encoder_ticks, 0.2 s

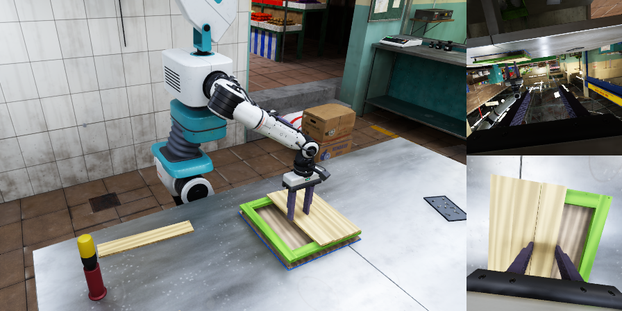R joints 64 125 -98 112 93 -58 77, 146 -595 815, 0 -1 -100, -100 2 0, 57. L joints 75 22 -118 95 56 32 13, 390 -166 922, 1 -100 0, 100 1 0, 76. Torso joints 342. Base. Camera -535 -1311 1555, 44 76 -47, 87 -49 2
2781,3465,936,3319,3103,1389,2922,57,2904,2298,708,3126,2684,2411,2199,76,342,0,0,2048

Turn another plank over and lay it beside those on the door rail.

2796,3462,929,3316,3097,1381,2924,47,2905,2297,708,3126,2684,2411,2199,76,341,0,0,2048
